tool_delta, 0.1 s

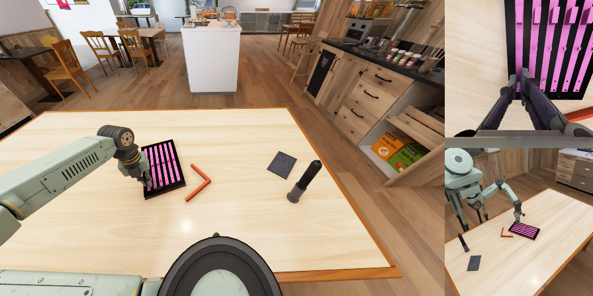R -313 534 335, 0 100 1, 92 0 40, 6. Base. Head -2 45. Camera 574, 0 71 71, 100 0 0

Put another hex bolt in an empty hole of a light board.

R501500502500500500498
